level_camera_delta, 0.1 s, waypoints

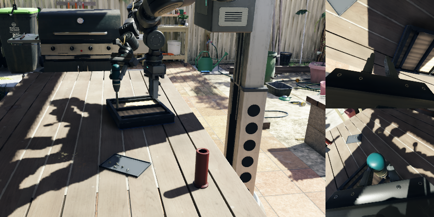R -204 350 1373, -23 64 -73, -95 0 30, 36. L -30 362 1161, 0 100 0, -35 0 94, 28. Base. Camera 543, 1 34 94, 100 -2 0

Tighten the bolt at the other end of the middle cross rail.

R500499500500501500464 L499501500500501501500 B500500500
